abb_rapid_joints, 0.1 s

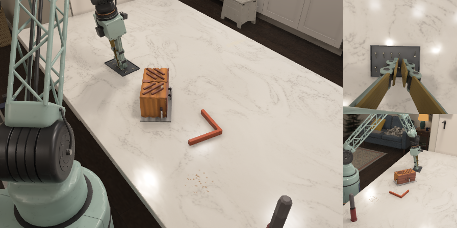R joints -12 41 107 -16 27 -114, 797 129 28, 12 -10 -99, -64 -76 0, 11. Torso joints 11. Base. Camera -384 -426 822, 73 20 -65, 26 -97 0
MoveAbsJ [-12.5,41.1,107.4,-16.1,27.0,-113.5], vmax, fine, tool0;
g_MoveTo 11.1;
Set_torso [11.5];
Set_base [0.0,0.0,0.0];

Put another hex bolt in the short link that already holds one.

MoveAbsJ [-12.5,41.2,107.5,-16.2,26.9,-113.5], vmax, fine, tool0;
g_MoveTo 5.0;
Set_base [-0.1,-0.1,0.0];
